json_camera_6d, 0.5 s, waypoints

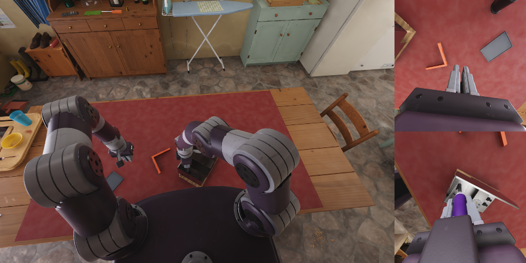R -56 163 895, 0 54 84, -13 -83 54, 31. L -348 137 861, 0 54 84, -99 11 -7, 9. Base. Camera 1808, 0 -54 -84
{"right": {"position": [-0.056, 0.163, 0.895], "rotation": [-0.992, 0.106, -0.074, -0.129, -0.833, 0.538], "gripper": 0.031}, "left": {"position": [-0.348, 0.137, 0.861], "rotation": [0.126, 0.834, -0.538, -0.992, 0.106, -0.069], "gripper": 0.009}, "base": [0.000, 0.000, 0.000]}

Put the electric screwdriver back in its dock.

{"right": {"position": [-0.056, 0.160, 0.891], "rotation": [-0.987, 0.132, -0.094, -0.161, -0.833, 0.529], "gripper": 0.021}, "left": {"position": [-0.348, 0.136, 0.862], "rotation": [0.126, 0.833, -0.538, -0.992, 0.106, -0.069], "gripper": 0.010}, "base": [0.000, 0.000, 0.000]}
